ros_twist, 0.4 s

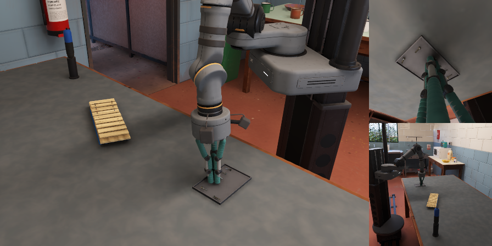R 369 327 17, -8 11 -99, 59 -79 -13, 5. Base. Camera 588 1051 612, -16 -86 -49, -98 17 1

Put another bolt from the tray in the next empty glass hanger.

twist: {linear: {x: 0.001, y: -0.001, z: 0.016}, angular: {x: 0.00, y: 0.01, z: -0.01}}
gripper: {position: 0.000}
cmd_vel: {linear: {x: 0.000, y: 0.000}, angular: {z: 0.000}}
